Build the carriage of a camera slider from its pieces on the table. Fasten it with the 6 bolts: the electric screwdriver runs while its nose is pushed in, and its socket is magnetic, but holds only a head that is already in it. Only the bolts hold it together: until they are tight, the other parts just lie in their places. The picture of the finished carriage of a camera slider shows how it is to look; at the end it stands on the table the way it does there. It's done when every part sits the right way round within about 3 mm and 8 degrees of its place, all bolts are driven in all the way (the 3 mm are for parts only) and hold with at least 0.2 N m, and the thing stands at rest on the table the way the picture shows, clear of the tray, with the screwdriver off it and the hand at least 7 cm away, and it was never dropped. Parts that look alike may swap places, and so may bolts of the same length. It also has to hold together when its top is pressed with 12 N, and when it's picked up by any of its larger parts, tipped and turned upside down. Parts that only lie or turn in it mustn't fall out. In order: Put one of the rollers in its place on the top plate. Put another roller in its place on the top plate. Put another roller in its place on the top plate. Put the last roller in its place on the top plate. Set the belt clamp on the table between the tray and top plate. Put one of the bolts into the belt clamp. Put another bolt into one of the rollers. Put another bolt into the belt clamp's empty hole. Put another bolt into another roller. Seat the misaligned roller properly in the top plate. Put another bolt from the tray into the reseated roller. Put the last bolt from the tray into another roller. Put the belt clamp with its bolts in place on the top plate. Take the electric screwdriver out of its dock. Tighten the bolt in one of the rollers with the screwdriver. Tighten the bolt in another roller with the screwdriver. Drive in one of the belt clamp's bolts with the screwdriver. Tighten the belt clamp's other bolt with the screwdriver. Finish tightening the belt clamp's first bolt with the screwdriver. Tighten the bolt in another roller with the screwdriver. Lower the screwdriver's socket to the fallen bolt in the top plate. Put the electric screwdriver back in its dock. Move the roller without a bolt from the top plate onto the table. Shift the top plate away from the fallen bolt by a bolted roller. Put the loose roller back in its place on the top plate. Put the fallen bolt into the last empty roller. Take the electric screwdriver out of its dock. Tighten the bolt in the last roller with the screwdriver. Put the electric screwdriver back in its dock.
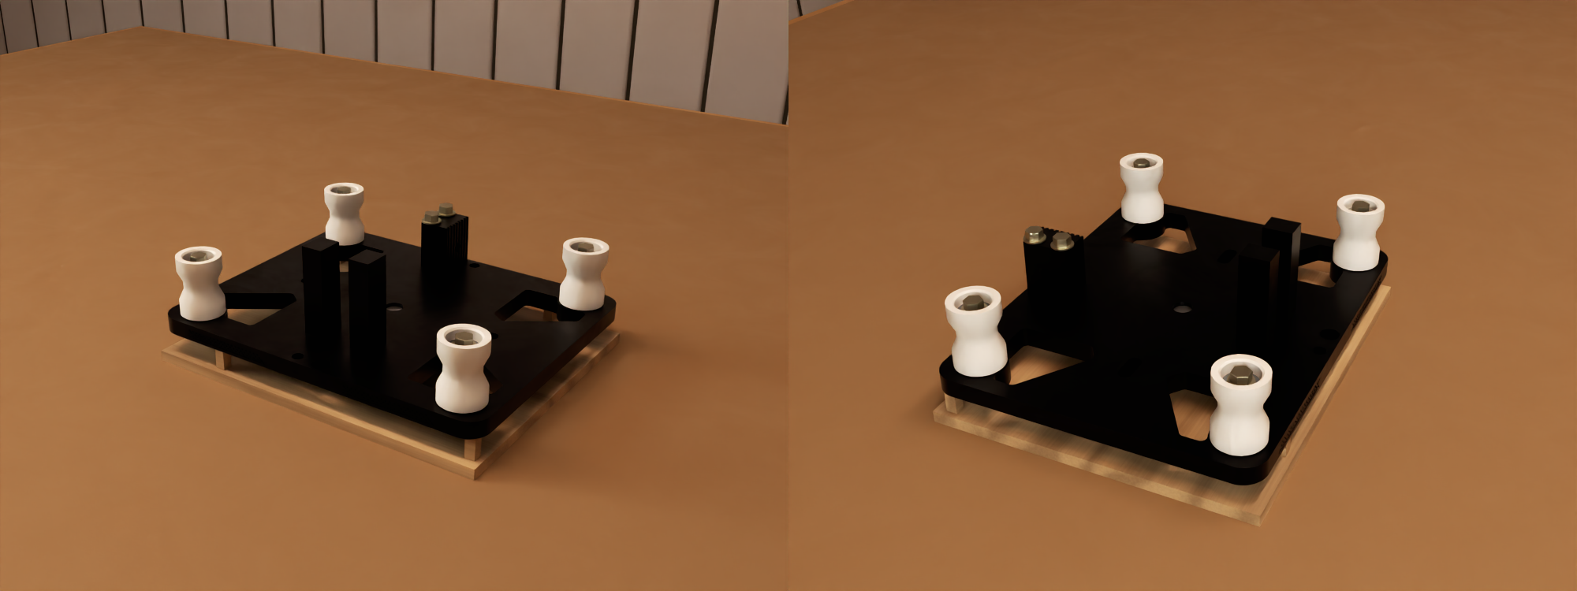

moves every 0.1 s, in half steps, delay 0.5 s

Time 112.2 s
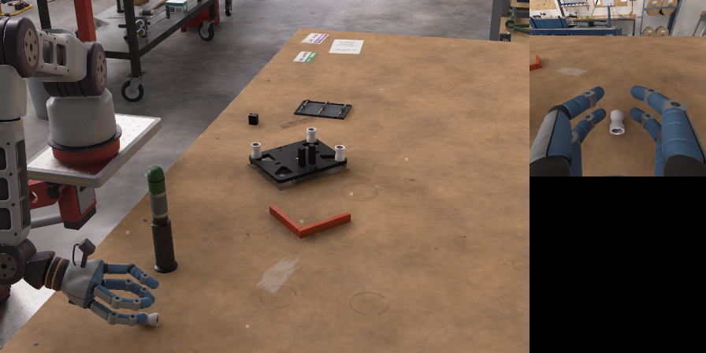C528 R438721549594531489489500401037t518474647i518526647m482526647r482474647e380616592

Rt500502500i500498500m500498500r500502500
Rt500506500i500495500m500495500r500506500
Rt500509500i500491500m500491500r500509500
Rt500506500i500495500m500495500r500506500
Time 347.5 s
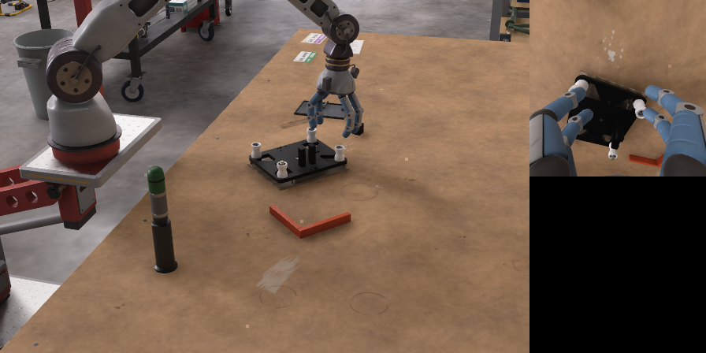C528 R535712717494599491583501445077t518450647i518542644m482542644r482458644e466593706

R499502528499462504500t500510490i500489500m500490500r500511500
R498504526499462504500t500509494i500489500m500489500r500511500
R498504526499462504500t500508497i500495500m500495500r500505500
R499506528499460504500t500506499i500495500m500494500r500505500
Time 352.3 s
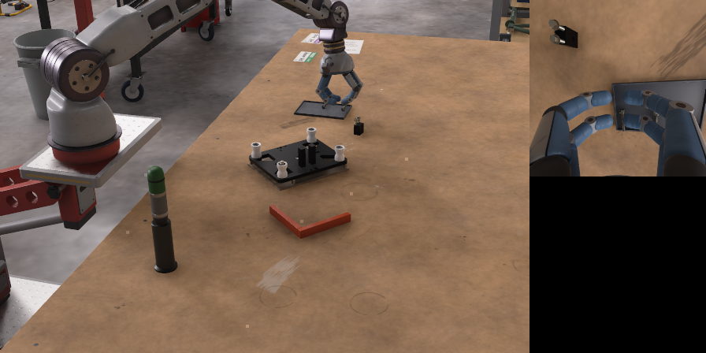C528 R546726785512598486408517534013t518485631i518515631m482515631r482485631e468624745

hold
hold
hold
hold
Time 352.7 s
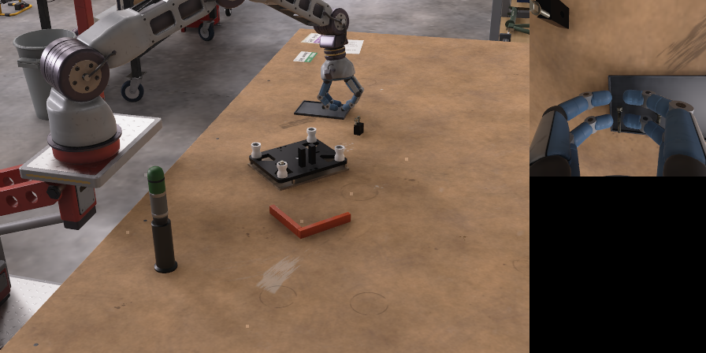C528 R546731787513598487407516532013t518485631i518515631m482515631r482485631e469628747

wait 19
R500502500
R500508500
R501514502500502500500
R501516504
R499516504t500502500i500498500m500498500r500502500
Rt500505500i500495500m500495500r500505500
R500506500t500505500i500494500
Rt500504500i500494500m500496501r500505501
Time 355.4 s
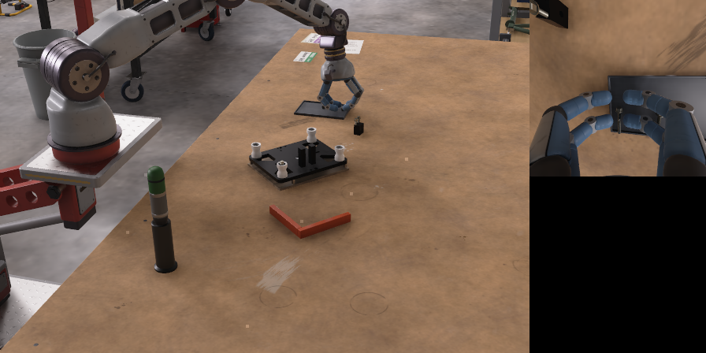C528 R546732787513598487407516533013t518485631i518515631m482515631r482485631e469629747

Rt500504500i500494500m500496501r500505501
Rt500504500i500495500m500496501r500505501
Rt500504500m500501501r500499500
Rt500500499i500498498m500499499r500502498
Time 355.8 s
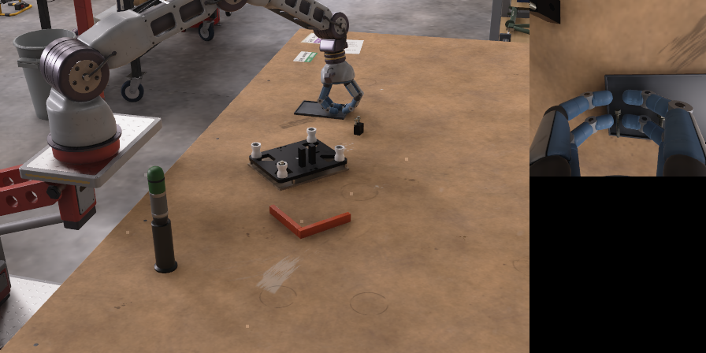C528 R546734788513598487407516533008t518488631i518512631m482511630r482488630e469630747

Rt500501497i500495496m500496497r500505496
Rt500503496i500492494m500493496r500508495
Rm500493497r500508496
Rt500503499i500495497m500494498r500506497
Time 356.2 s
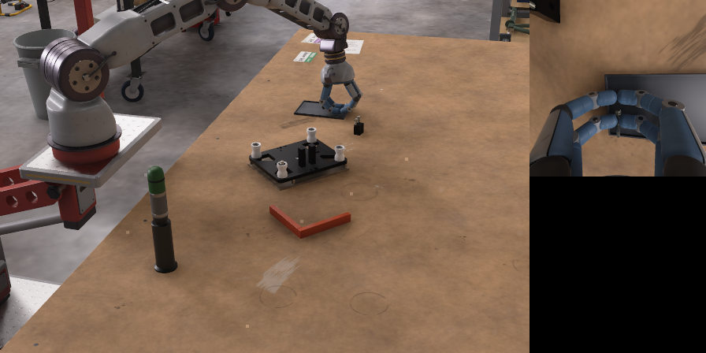C528 R546734788513598487407516533000t518493631i518506632m482508631r482492631e469630747

Rt500502499i500496498m500495498r500505498
hold
R499500498t500502499
R499498498
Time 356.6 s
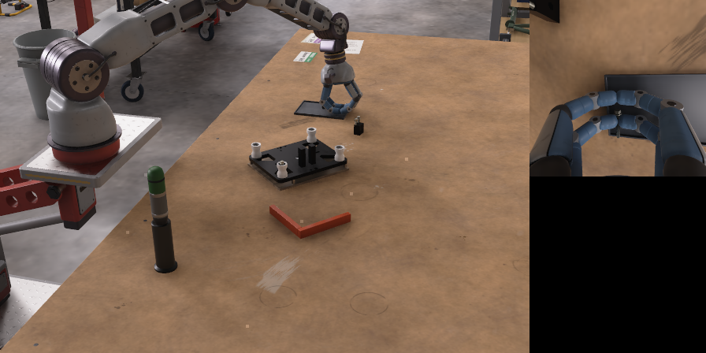C528 R546734788513598487407516533000t518493629i518505630m482508629r482492630e469630747

R499496498
R500494500r500506498
R498492501t500503498i500495497m500494497r500507497
R498494501i500494496m500493496r500507496
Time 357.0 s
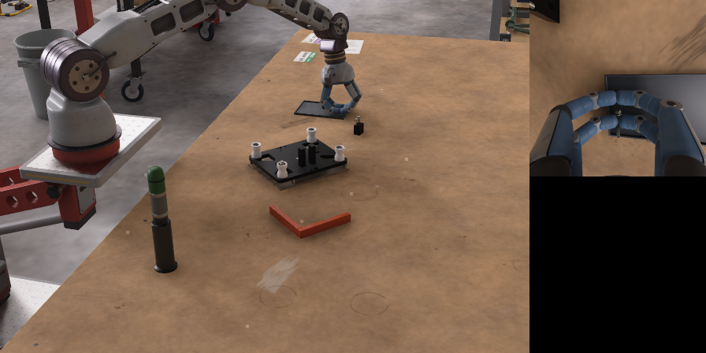C528 R546734787513598487407516533000t518493630i518505630m482508629r482492630e469630747

R498494501t500504498i500493496m500492496r500508496
R500496500t500504497i500492495m500491495r500509494
R500492500t500505497i500492495
R500490500i500491495m500490494r500510494
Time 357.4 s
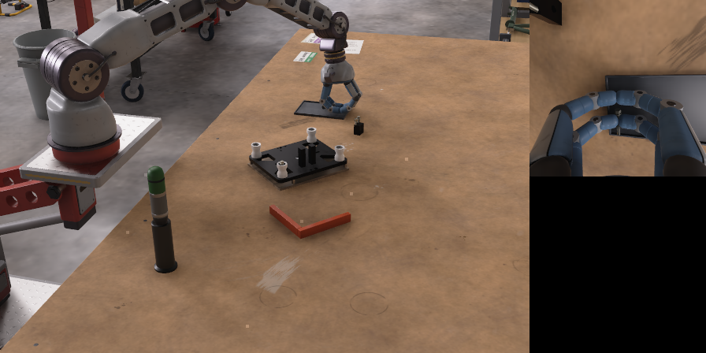C528 R546733787513598487407516533000t518493630i518505630m482508630r482493630e469629747

R501480502t500506496i500490494m500489493r500511493
R501474502m500488493r500512493
R502460499498500501500t500507496i500489493m500488492r500512492
R502448493494500502500r500513492
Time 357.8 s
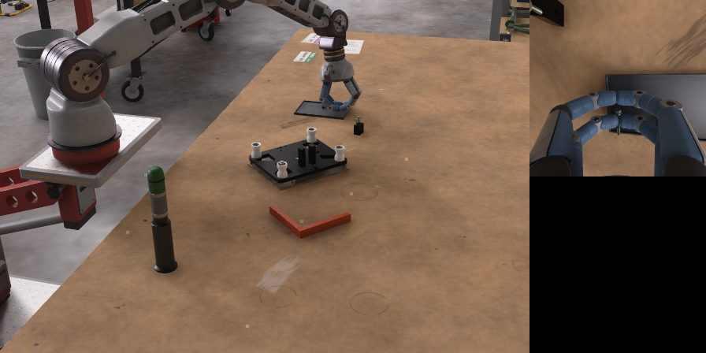C528 R546732787513598487407516533000t518493629i518504629m482508630r482493630e468628747

R499438471484498503500
R495434447475496506500
R493442429467496509500m500487492
R493456422463496510500
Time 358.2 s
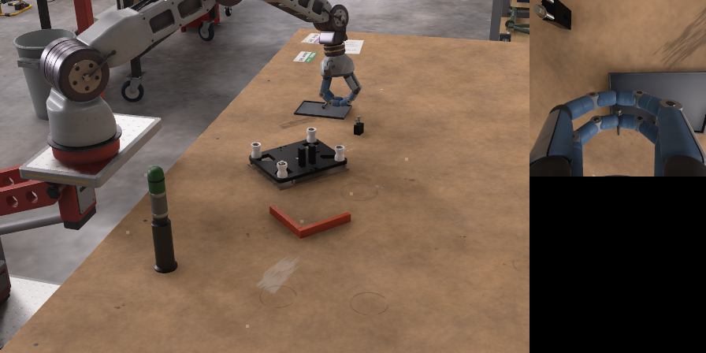C528 R546727787512598486407516533000t518493629i518504630m482508630r482493630e468626747

R495468422461496509500
R495472422461496509500
R493480424461496511500
R490484427461496511500
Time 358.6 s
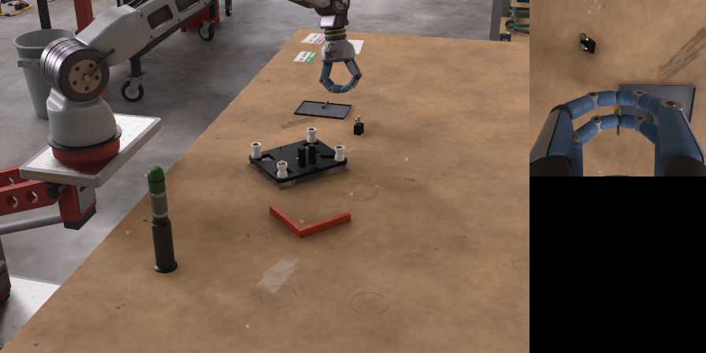C528 R545714778509595472406517529000t518493629i518504630m482508630r482493630e467621745

R492490431461496511500
R492490431461496509500
R491492429461496509500
R489488430463496508500
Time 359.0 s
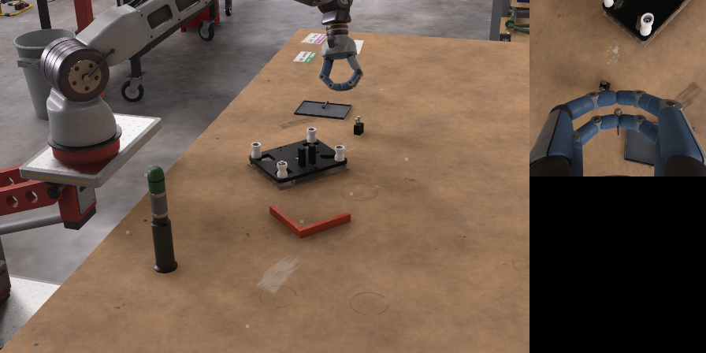C528 R544707761504585448404518521000t518493629i518504630m482508630r482493630e468621744

R491490429463496510500
R493486429461496511500
R493488430461496511500
R494488432461496509500
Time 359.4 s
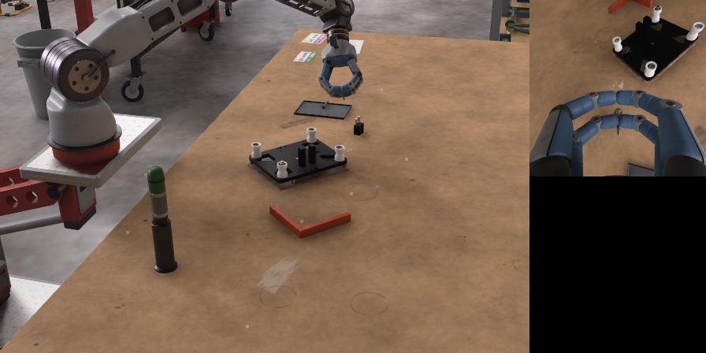C528 R542704746501569427402516514000t518493629i518504630m482508630r482493630e469624744

R496492432463496508500
R495494430463496510500
R492496431463496510500
R489500430463496508500
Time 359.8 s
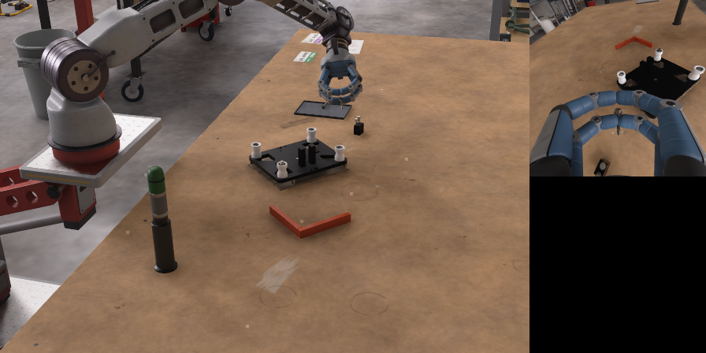C528 R540701731499547412401511507000t518493629i518504630m482507630r482493630e471626742

R488508428465496508500
R491512429469498508500
R495520441479498505500
R497528454
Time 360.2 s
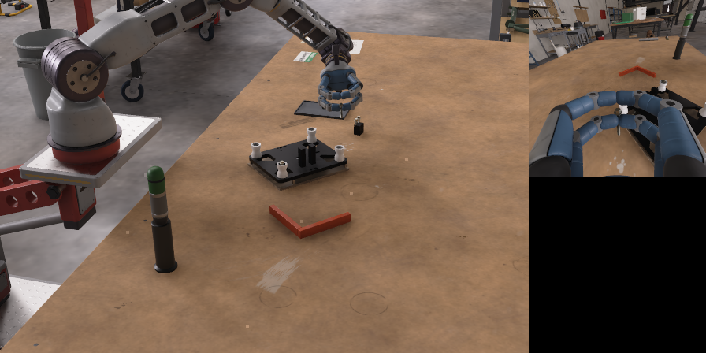C528 R539699716499523403400506502000t518493629i518504630m482507630r482493630e473629739

R500528475496500501500
R503524491
R502518499
hold
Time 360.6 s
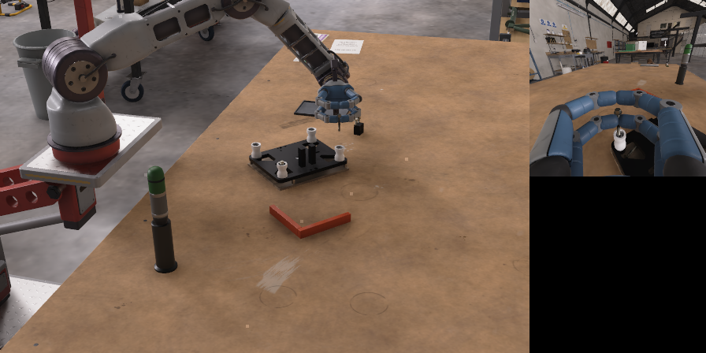C528 R537701702501502400400501499000t518493629i518504630m482507630r482493630e477633735

hold
hold
hold
hold
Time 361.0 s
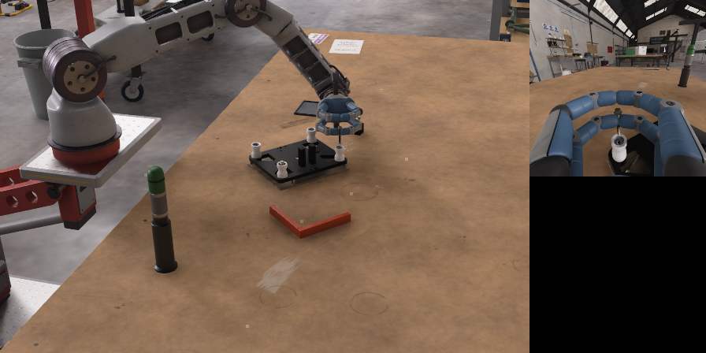C528 R537706698501500400400500499000t518493629i518504630m482507630r482493630e479637733

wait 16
Rm500488493r500512492
R501506502t500506496i500490493m500489493
R501512502i500490494r500511493
R499514503t500506497m500490494
Ri500491494r500510494
R501504502t500505497
R500502500
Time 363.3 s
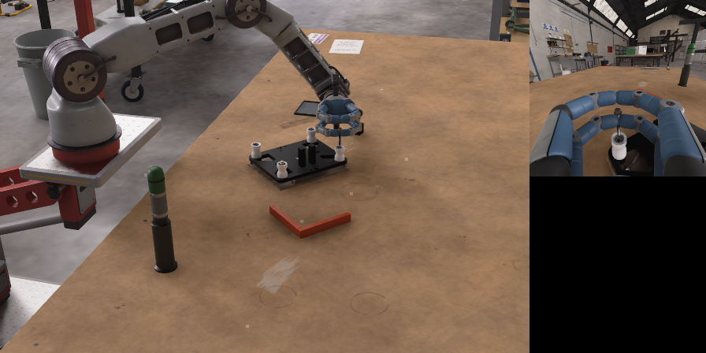C528 R537706699501500400400500499000t518493629i518504630m482507630r482493630e479637733

hold
hold
hold
hold
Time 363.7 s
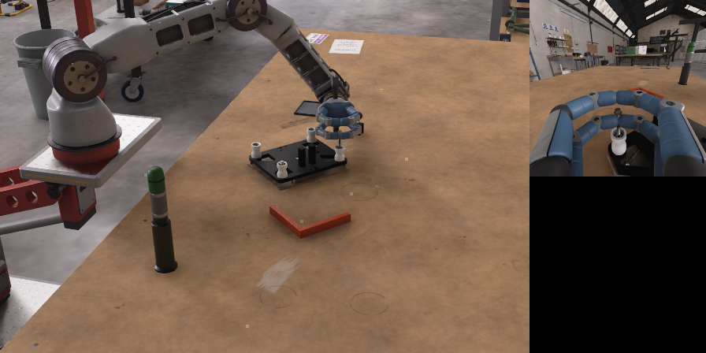C528 R537708699501500400400500499000t518493630i518504630m482507630r482493630e479639734

hold
hold
Ri500491495
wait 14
Rm500491494
R500504500
R499508498
hold
hold
hold
hold
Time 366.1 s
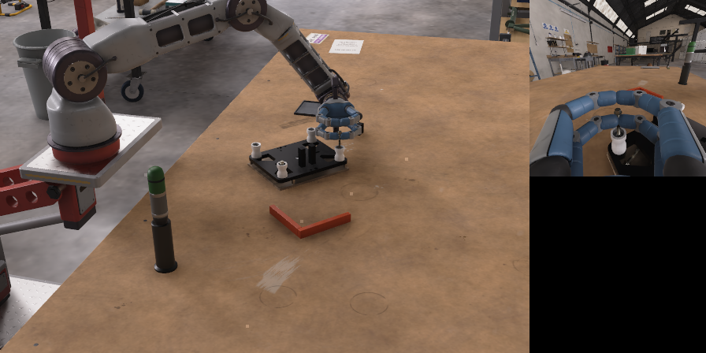C528 R537708699501500400400500499000t518493630i518504630m482507630r482493630e479639734

hold
hold
hold
hold
hold
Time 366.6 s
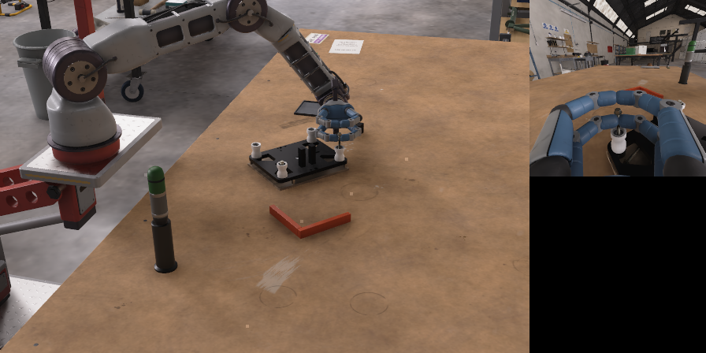C528 R537709699501500400400500499000t518493630i518504630m482507630r482493630e479639734

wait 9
R500502500
R500506500
hold
hold
hold
hold
hold
hold
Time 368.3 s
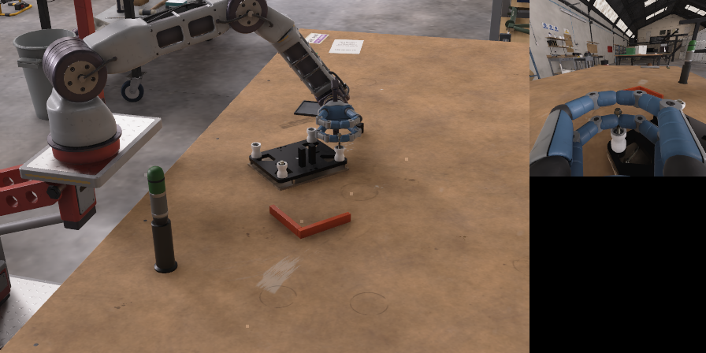C528 R537710699501500400400500499000t518493630i518504630m482507630r482493630e479640734

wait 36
R502504499t500504497i500493495m500492495r500508495
R502508499t500503498i500494496m500493496r500507496
R500512500m500494496
R498510501i500495497m500494497r500506497
R499508503t500503499i500496497m500495497r500505497
R499504503t500501500i500499499m500497499r500502498
R499504503t500498501i500504501m500502500r500498500
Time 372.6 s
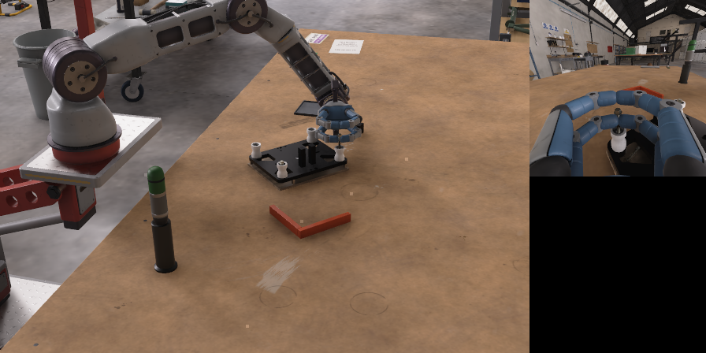C528 R537710699501500400400500499000t518493630i518504630m482507630r482493630e480641734

Rt500496500i500506500m500504500r500496500
R501502502t500496500i500506500r500496500
Rt500498500i500504500
hold
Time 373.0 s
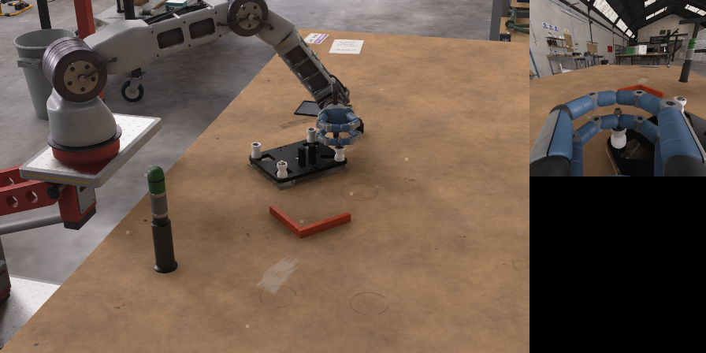C528 R537712699501500400400500499000t518493630i518505630m482508630r482493630e480642734

hold
Rt500498500i500502500m500502500r500498500
hold
Rt500497500i500503500m500503500r500497500
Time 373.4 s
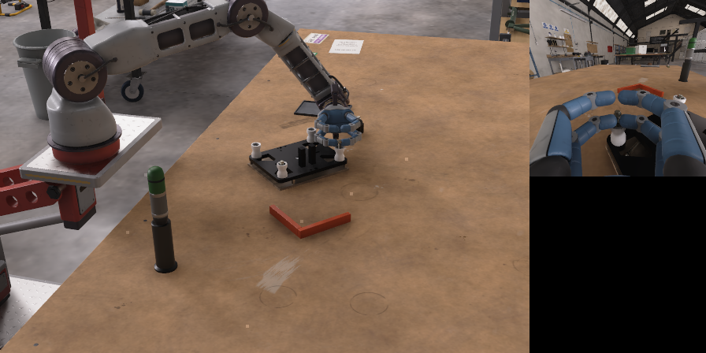C528 R537713699501500400400500499005t518489630i518510630m482511630r482490630e480643734

hold
hold
hold
Rt500498500i500502500m500502500r500498500
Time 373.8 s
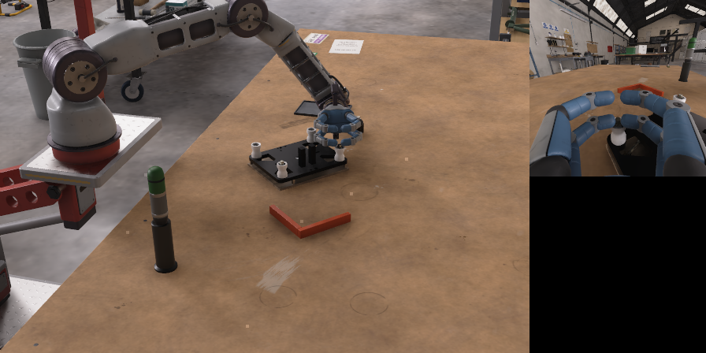C528 R537713699501500400400500499008t518488630i518512630m482512630r482488630e480643734

R501498502
R501486504
R500466506502500499500i500501500
R499460522508500497500
R496472552518502496500
R495490573525504494500
R495500578533504491500
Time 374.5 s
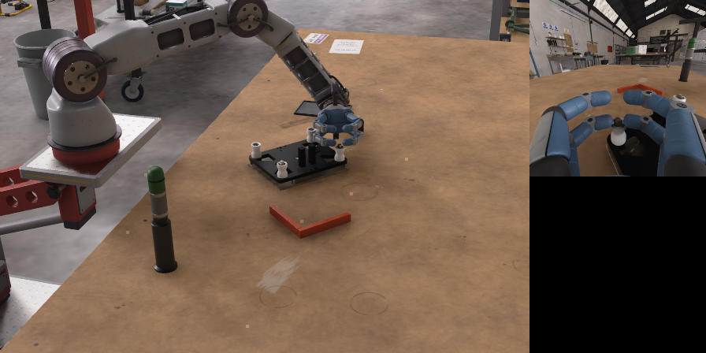C528 R537712700501500400400500499015t518484630i518516630m482516630r482484630e480642734

R495508573537504490500i500499500r500501500
R496510571537504490500t500503499i500496498m500496498r500504498
R498512570537504490500t500504499i500495498m500495498r500505498
R496514571539504489500i500495498m500495498r500505498
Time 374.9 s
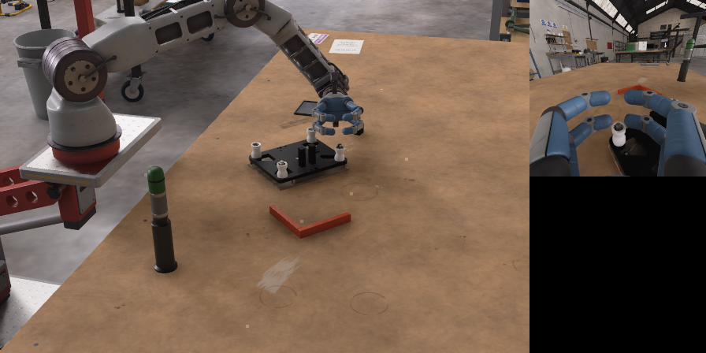C528 R537706707500508400400502500016t518484630i518516630m482516630r482484631e476635738

R495512573539506489500t500502499
R493512574539506491500t500498501i500502502m500502502r500498502
R493514574537504492500
R497514573539504489500
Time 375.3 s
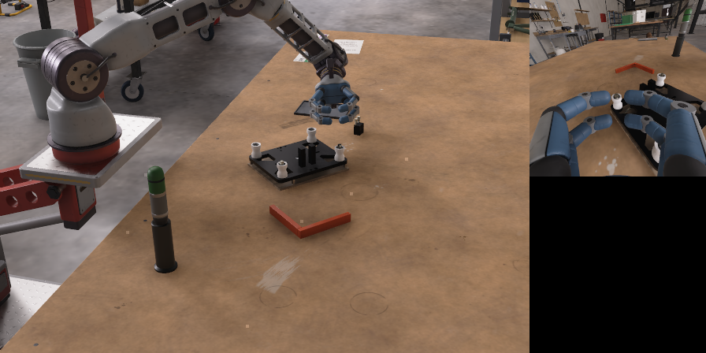C528 R536709722499533405400509504013t518485630i518514630m482515630r482486630e472630743

R497516573539504489500
R495512571539504491500i500501500r500499500
R493512574537504492500
R496512575537504490500
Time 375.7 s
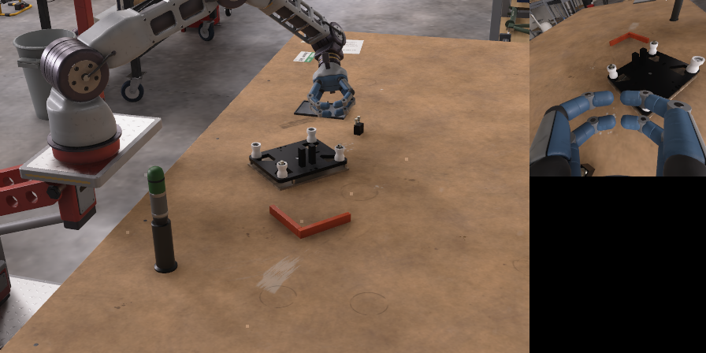C528 R535712738499557418402514511009t518487630i518512629m482512629r482488629e469625745

R496512577539506489500
R495512578539504491500
R494516576539504491500
R494518576539504489500
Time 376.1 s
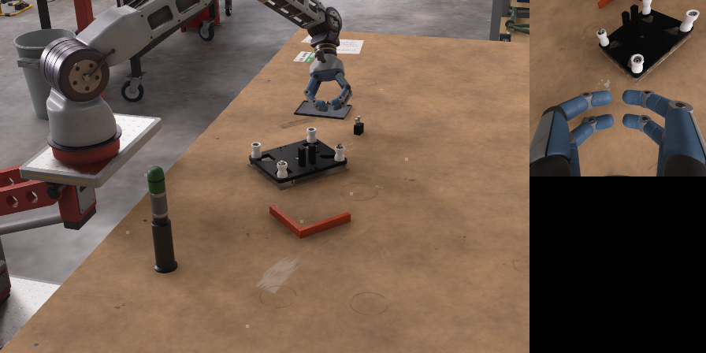C528 R534715753502576436403517518013t518485630i518514631m482514631r482486631e466620746

R495522573537504490500
R495528571533504491500
R496530565527504493500
R496534552518502496500
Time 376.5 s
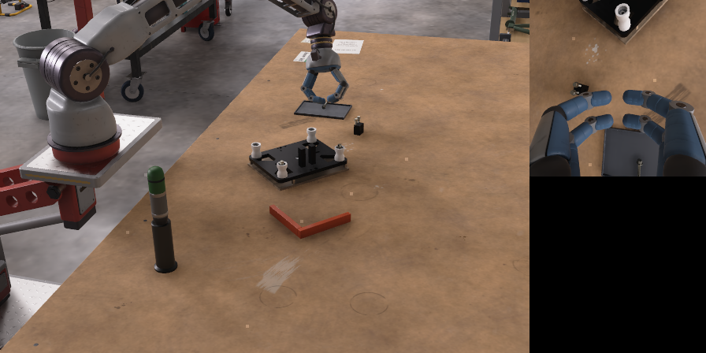C528 R533719770506590458405518525013t518485630i518514631m482514631r482486631e463616747

R499534534510500499500
R499532515
R501522504
R502510499
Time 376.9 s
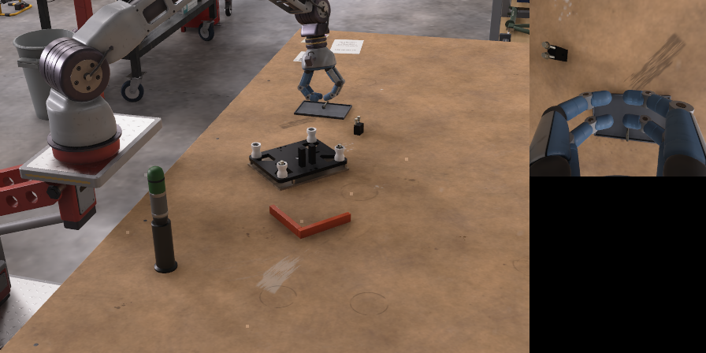C528 R532724786511597480407517533013t518485630i518514631m482514631r482486631e461615749

hold
hold
hold
hold
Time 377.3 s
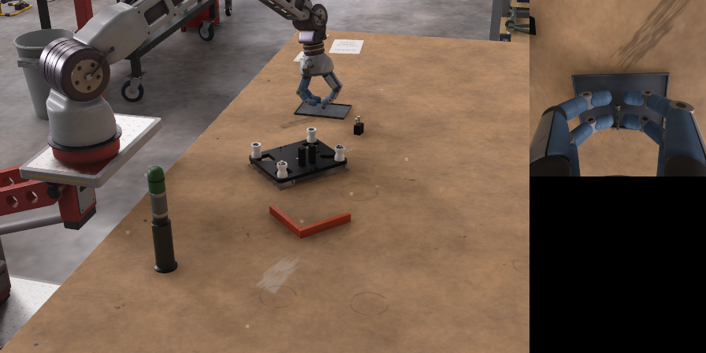C528 R532730792512598486407516534013t518485630i518514631m482514631r482486631e462619751

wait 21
R500504500
R502510499
R503516501
R503516501
R503512501t500503500i500497500m500497500r500503500
R501508502t500505500i500495500m500495500r500505500
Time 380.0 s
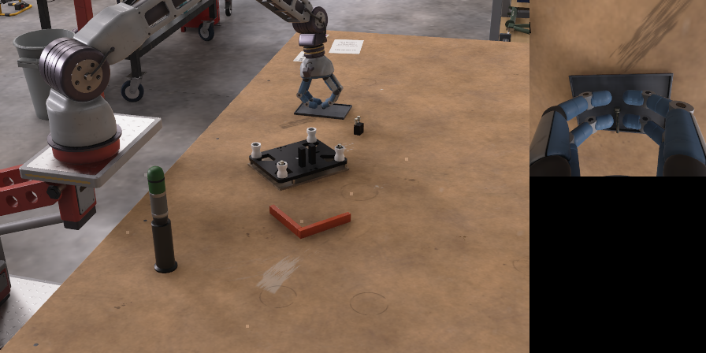C528 R532731792512598486407516534013t518485630i518514631m482514631r482486631e462619751

R500508500t500505500
Rt500504500i500495500m500496501r500505500
Rt500503500i500495500m500497501r500505500
Rt500503500i500495500m500502501r500501500
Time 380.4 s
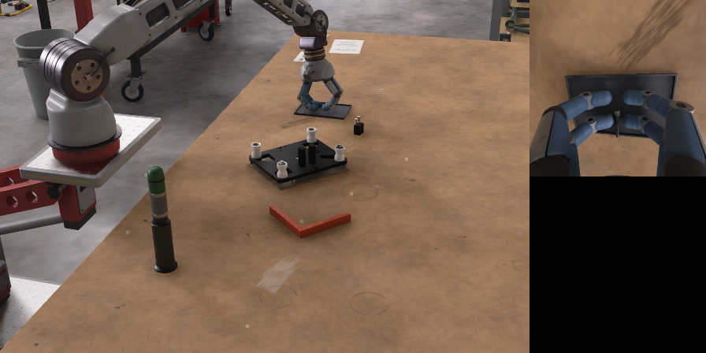C528 R532734792512598486407516534013t518485630i518514631m482514630r482486631e463621751

Rt500504500i500496500m500502501r500500499
Rt500499500i500499500m500501501r500502499
Rt500501498i500497497m500497499r500505497
Rt500503497i500494495m500494498r500509496
